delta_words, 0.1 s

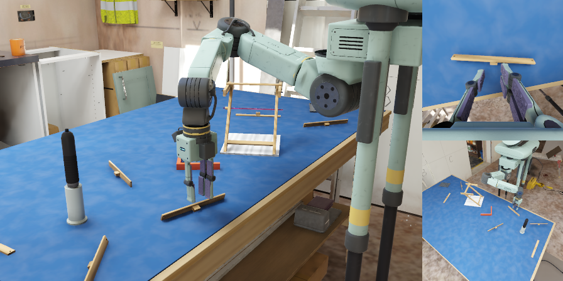R -36 473 1025, 1 100 1, 76 -1 65, 32. Base. Camera 529, 0 32 95, 100 1 0

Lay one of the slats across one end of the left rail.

R left 1 down 4 near 1 cw 3 open 1 B500500500
